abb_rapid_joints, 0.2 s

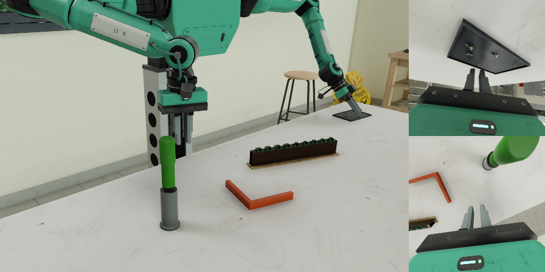R joints 101 69 -120 111 86 -71 -117, 505 -398 171, 0 0 -100, -36 -93 0, 15. L joints 56 88 -106 107 -3 -31 -73, 459 590 33, 65 21 -73, -31 95 0, 11. Torso joints 683. Base. Camera 1161 -896 500, -70 61 -36, 65 76 0
T_ROB_R: MoveAbsJ [101.1,68.9,-119.6,111.4,86.4,-70.7,-116.7], vmax, fine, tool0;
T_ROB_R: g_MoveTo 15.5;
T_ROB_L: MoveAbsJ [55.6,88.1,-105.8,107.4,-3.3,-31.1,-73.1], vmax, fine, tool0;
T_ROB_L: g_MoveTo 11.0;
Set_torso [683.2];
Set_base [0.0,0.0,0.0];

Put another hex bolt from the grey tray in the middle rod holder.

T_ROB_L: MoveAbsJ [55.3,87.5,-105.9,107.1,-3.2,-32.4,-71.8], vmax, fine, tool0;
Set_base [-0.1,0.2,0.0];
